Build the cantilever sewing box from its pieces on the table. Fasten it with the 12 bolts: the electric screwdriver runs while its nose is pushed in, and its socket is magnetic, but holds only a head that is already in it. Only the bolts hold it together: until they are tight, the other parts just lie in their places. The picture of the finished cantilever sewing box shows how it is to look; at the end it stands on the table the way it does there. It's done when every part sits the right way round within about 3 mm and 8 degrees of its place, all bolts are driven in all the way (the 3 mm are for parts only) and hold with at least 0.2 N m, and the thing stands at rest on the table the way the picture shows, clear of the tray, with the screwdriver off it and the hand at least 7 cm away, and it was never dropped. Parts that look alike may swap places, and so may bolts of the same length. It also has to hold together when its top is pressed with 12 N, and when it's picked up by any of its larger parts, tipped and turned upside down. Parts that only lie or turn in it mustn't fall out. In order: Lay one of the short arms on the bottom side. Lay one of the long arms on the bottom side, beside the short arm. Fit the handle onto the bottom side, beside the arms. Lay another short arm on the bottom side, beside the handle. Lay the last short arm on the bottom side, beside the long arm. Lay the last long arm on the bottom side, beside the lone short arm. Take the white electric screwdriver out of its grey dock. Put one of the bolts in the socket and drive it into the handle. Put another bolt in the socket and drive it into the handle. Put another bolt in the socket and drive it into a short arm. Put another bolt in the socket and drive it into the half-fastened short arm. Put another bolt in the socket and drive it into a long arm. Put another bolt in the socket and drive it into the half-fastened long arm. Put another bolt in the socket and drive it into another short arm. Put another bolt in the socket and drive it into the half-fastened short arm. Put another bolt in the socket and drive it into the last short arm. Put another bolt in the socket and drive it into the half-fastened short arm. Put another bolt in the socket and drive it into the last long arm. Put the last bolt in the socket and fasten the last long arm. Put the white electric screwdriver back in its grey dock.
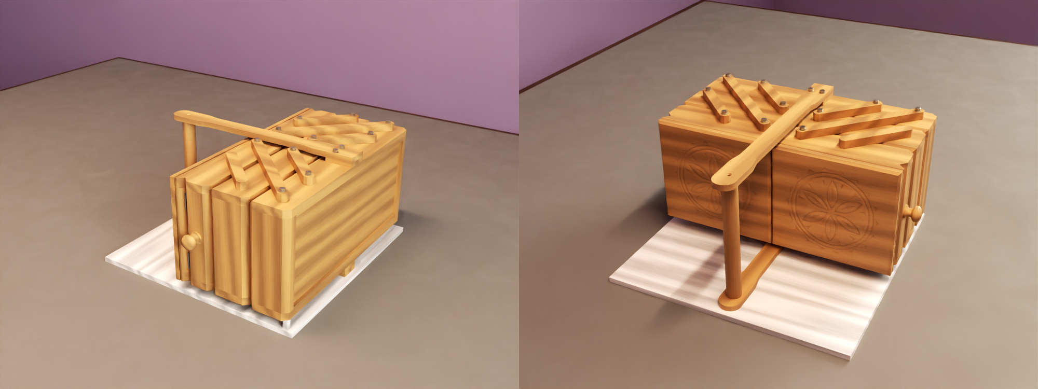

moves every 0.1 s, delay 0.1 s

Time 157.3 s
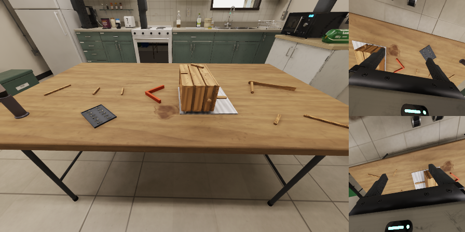C538 R568499314500600500400500502110e594473253 L467505333500600500400500501110e423483286

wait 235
R500498500 L500498500
R500493500e500493500 L500493500e500493500
R500485500e500484500 L500485500e499484500
R500478500e501477500 L500478500e499477500
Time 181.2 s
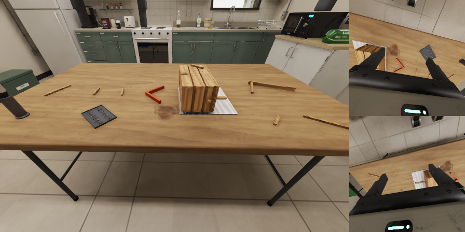C538 R568499314500600500400500502110e594473253 L467505333500600500400500501110e424483286

R500474500e501473500 L500474500e499473500
R500470500e501469500 L500470500e499469500
R500467500e502465500 L500467500e498466501
R500467500e504462500 L500466500e496464502
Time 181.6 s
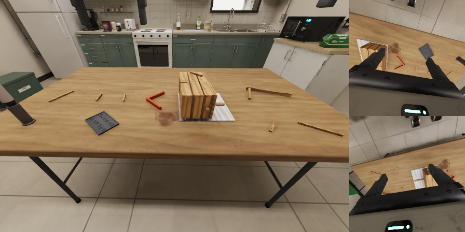C538 R569496314500600500400500502110e593472253 L467502333501600500400501501110e425482285

R500468500e506461500 L501468500e494463504
R500471500e509461500 L501471501e492464505
R500476500e511464500 L500476501e490468507
R500483501e512469500 L500482501e488473508
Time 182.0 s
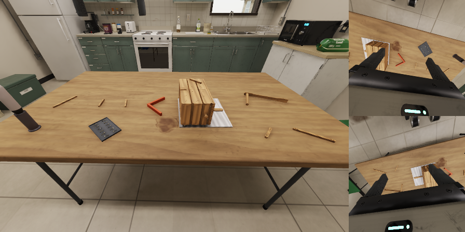C538 R569494313500600501400500502110e591472253 L467500333501600501400501501110e426480284

R500490501e512477500 L500489501e488481508
Re510485500 Le491489506
hold
R500500500 L500501500
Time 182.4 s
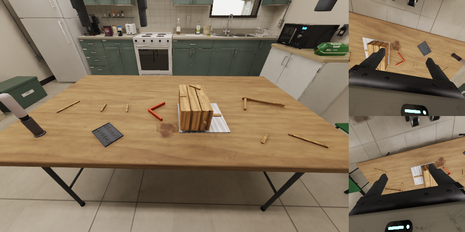C538 R569500314500600500400500502110e595474253 L467505333500600500400500501110e423483286

hold
hold
hold
hold
R502499500500501500500
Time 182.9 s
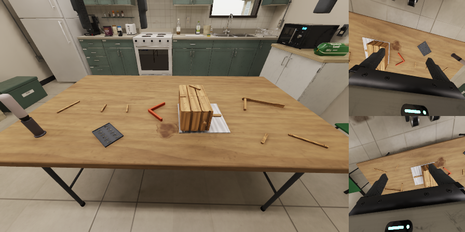C538 R569499314500600500400500502110e594473253 L467505333500600500400500501110e423483286

R506499499501504500500
R511498498502509500500
R517498496504513500500
R523498495505517500500
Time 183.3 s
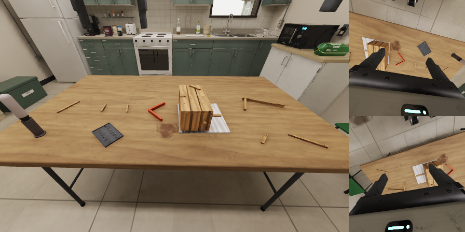C538 R573498313500600503401500514110e597474250 L467505333500600500400500501110e423483286

R528498493505521501500
R532499491506525502500e513504477
R537501489507528502500
R539503487507530503500
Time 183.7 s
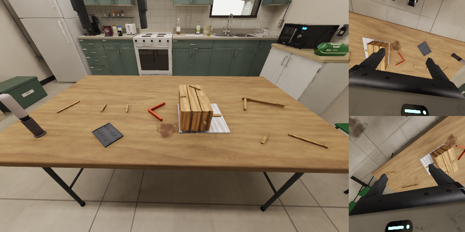C538 R586498309500599512412494547110e603477240 L467505333500600500400500501110e423483286

R541506486507533505500e517514472
R542510486507534507500
R541515485506535509500
R539520486506536511500e519525473
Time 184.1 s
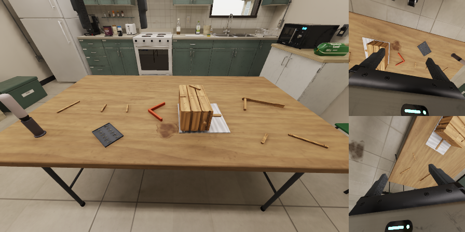C538 R604503303498597522446480582110e611485229 L467505333500600500400500501110e423483286

R535525488505536512500
R530528491505535513500
R525532496504534514500
R518535500503532516500e517536489
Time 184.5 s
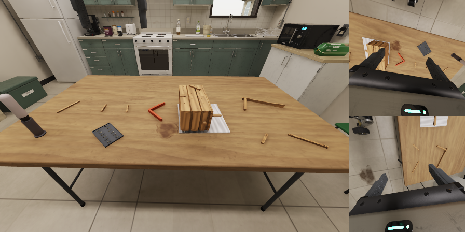C538 R617515300493595532499468595110e619498219 L467505333500600500400500501110e423483286

R510535505502530516500e516537495
R502535511502527516500e514537500
R495533515501525516500e512535505
R488530519500523516500e511533510
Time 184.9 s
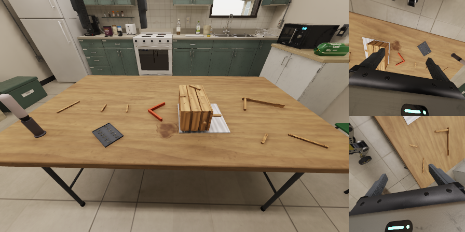C538 R619529304485591539544471585110e625513219 L467505333500600500400500501110e423483286

R482526522500521515500e509530514
R476522523500518513500e507527517
R472518524500515512500e505524520
R470513524500514511500
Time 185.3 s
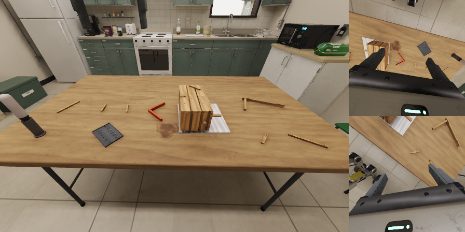C538 R609539313478587544570483570110e628525226 L467505333500600500400500501110e424483286

R469510522499512510500
R469506520500510509500
R469504518500509508500e500508520
R471501516500508506500e499504518
